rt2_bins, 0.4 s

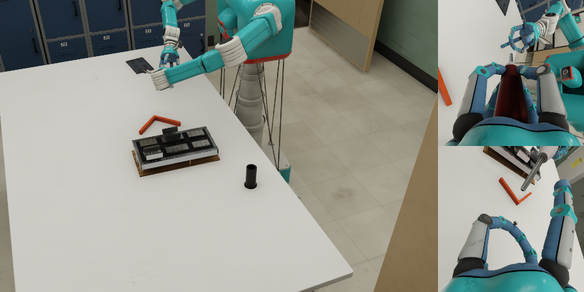R 422 60 134, 25 83 -50, 93 -34 -10, 0, tips 0 -4 111, 83 0 118, 0 4 111, -83 0 118. L 454 219 209, -26 -86 -44, 29 -51 81, 26, tips 0 21 123, 21 0 123, 0 -19 122, -19 0 122. Base. Camera 754 2011 1233, -22 -76 -61, -96 28 1

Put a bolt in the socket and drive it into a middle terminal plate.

0 124 148 128 135 108 138 255 128 128 128 128 128 128 128 128 128 128 128 128 127 123 125 128 128 128 232 128 128 129 129 128 128 128 128 129 128 128 128 128 128 128
